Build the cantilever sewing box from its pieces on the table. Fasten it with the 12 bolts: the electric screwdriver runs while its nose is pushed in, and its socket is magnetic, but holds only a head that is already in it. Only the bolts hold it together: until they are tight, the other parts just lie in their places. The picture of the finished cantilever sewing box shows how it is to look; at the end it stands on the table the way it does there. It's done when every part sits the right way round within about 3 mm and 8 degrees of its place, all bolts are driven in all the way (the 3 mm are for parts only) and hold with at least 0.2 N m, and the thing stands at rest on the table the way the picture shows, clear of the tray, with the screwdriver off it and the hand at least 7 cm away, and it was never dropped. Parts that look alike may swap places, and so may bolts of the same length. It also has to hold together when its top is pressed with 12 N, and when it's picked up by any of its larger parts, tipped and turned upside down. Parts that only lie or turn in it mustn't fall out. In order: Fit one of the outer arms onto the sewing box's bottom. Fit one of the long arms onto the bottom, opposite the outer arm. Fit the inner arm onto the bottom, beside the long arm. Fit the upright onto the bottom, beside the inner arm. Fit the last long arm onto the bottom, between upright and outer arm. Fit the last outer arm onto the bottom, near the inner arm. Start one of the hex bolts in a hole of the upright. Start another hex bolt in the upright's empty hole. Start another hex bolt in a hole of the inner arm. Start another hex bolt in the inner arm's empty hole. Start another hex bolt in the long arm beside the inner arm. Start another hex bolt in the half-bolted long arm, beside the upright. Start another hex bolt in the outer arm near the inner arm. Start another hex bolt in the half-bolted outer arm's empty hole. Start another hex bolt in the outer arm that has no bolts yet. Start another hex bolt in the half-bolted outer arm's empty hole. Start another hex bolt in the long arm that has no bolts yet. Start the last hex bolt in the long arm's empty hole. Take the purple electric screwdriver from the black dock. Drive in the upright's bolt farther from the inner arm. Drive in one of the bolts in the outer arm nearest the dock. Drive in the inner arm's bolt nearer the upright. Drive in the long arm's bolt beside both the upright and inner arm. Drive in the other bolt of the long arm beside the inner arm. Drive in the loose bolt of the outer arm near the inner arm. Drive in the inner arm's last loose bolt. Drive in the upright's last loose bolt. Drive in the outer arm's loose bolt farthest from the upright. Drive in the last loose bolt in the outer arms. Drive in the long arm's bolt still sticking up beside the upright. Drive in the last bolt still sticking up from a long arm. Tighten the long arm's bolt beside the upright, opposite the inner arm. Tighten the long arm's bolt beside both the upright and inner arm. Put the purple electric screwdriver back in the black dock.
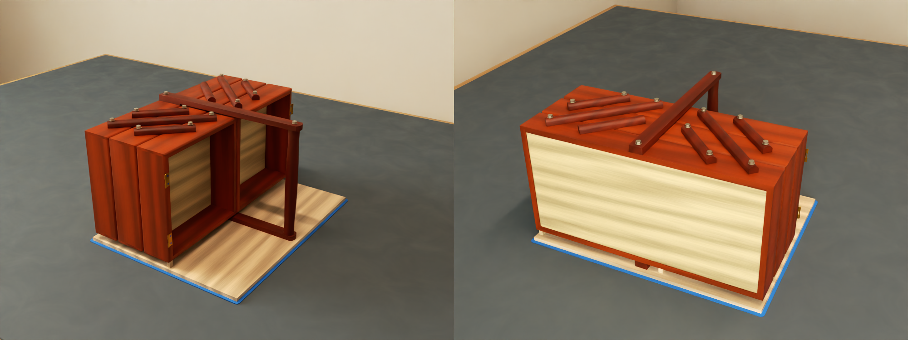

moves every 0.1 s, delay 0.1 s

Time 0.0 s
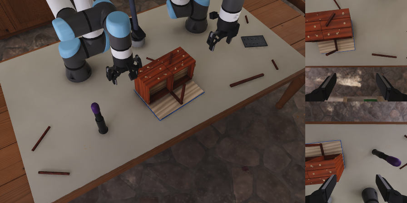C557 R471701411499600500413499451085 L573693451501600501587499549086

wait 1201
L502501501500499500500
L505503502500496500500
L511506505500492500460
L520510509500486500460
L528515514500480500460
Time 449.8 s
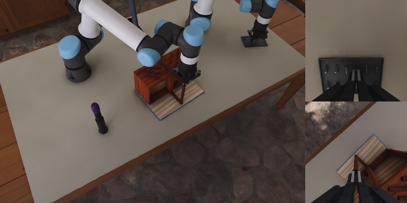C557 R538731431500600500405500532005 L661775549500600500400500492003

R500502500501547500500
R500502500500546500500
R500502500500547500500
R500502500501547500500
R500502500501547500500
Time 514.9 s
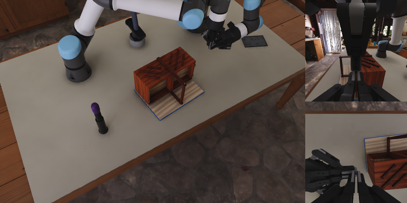C557 R571716480500600500413500451005 L573723481414513451451499587002

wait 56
L500500500500500500514
L500500500500500500508
hold
hold
hold
R499500499 L502500501
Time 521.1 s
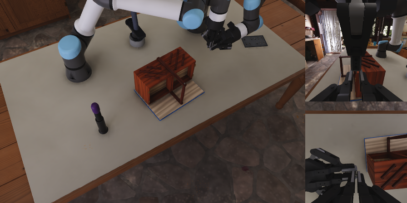C557 R571716480500600500413500451005 L573723481414513451451499587014

R497499499 L505499503
R492499498 L510499506
R485500497 L515500510499502498496
R474502496 L522503515498505495500
R465502495 L527505519496509492500
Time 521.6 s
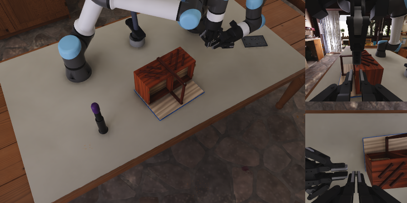C557 R566716479500600500413500451005 L579723485413514453452501588010

R457503495 L530509522494514488500
R451504495 L532513524492518484500
R449505496 L533516526491521482500
R448506496 L535518528490523480500
R447506496 L535519529490523479500
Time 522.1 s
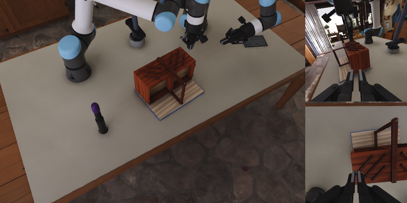C557 R541719476501600500413501451005 L596729498409533475483524596010

R448506496 L535519528490523478500
R450506496 L535519528489524478500
R453506496 L535519528489524478500
R462507497 L536519529490523478500
R471509497 L537520528490523477500
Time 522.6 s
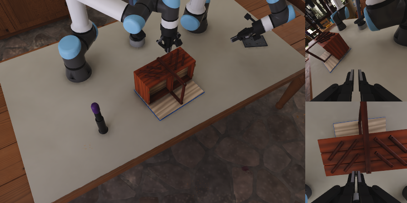C557 R514722474501600500413501451005 L615739513423563501534540585010

R482510498 L537520527490523477500
R491509499 L537518527490523477500
R497507500 L537518528490524477500
R499505500 L537518528490524477500
L537517527489523477500
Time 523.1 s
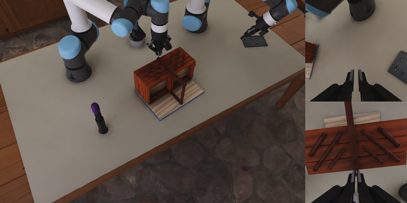C557 R507727474500600500413500451005 L635749528456589511578532553010

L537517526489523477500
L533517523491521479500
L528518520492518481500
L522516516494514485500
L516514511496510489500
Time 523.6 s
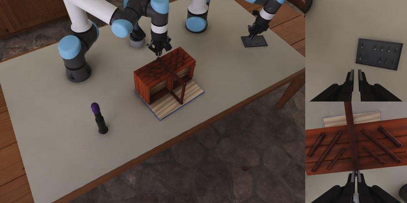C557 R507727474500600500413500451005 L653760541493600503599507514010

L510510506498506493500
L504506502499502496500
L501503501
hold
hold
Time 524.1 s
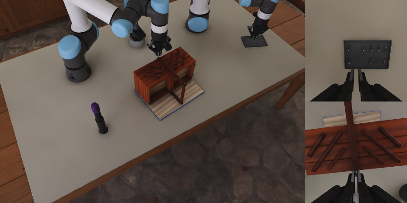C557 R507727474500600500413500451005 L656763543499600500600501509010

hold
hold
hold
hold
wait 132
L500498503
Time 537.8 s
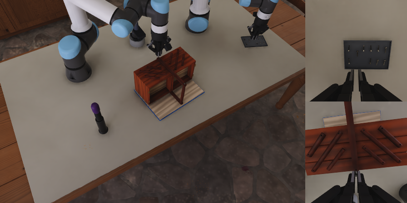C557 R507727474500600500413500451005 L656763543500600500600500509010

L500497507500501500500
L501497510
L501499511
L500499511
L500500510
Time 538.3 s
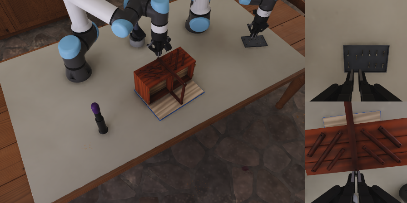C557 R507727474500600500413500451005 L656762549500600500600500508010

L501502507
L500503503
L500502501
L500501500
hold
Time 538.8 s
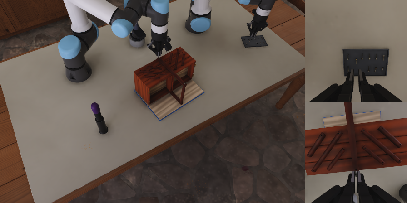C557 R507727474500600500413500451005 L656763550500600500600500508010

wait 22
L500501500
L500504500
R500501500 L500508500
R500503500 L500514500
R500503500 L500519501
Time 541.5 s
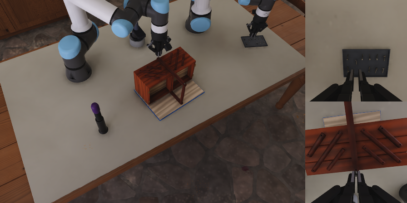C557 R507728474500600500413500451005 L656765550500600500600500508010

R500503500 L500520501
R500502500 L500517501
L500512500
R500501500 L500508500
L501505500
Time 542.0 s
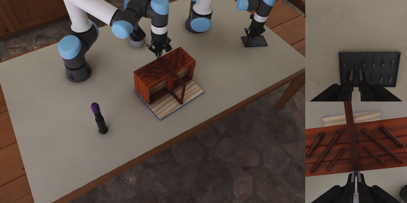C557 R507729474500600500413500451005 L656774550499600500600501508010

R500501500 L500504500
R500501500
hold
L500500500500500500497
R500501500
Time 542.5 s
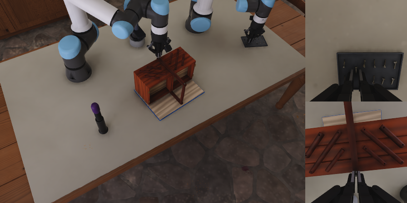C557 R507729474500600500413500451005 L656775550500600500600500508010

L500500500500500500495
hold
hold
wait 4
R500501500
hold
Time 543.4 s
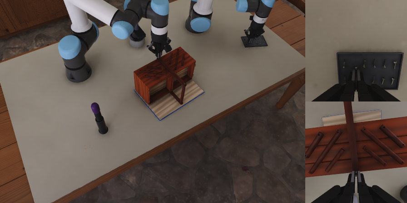C557 R507730474500600500413500451005 L656775550500600500600500508002

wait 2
R500500500500499500500
R500500500500492500500
R499500500500482500500
R499501500500469500500
R500503500500459500500
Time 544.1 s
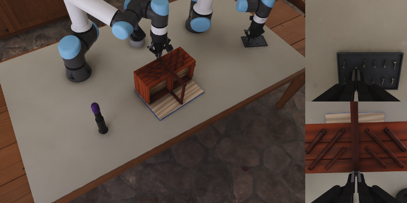C557 R507730474500600500424500435005 L656775550500600500600500508002

R500503500499455500500
R500503500499454500500
R500503500499454500500
R500503500500455500500
R500501500500454500500
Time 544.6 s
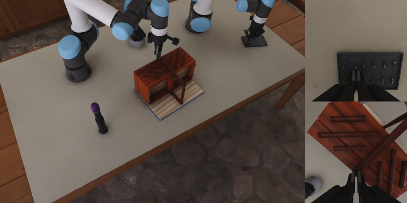C557 R507731474500600500499500400005 L656775550500600500600500508002

R500501500499454500500
R500501500499455500500
R500501500500454500500
R500501500500453500500
R500501500499454500500
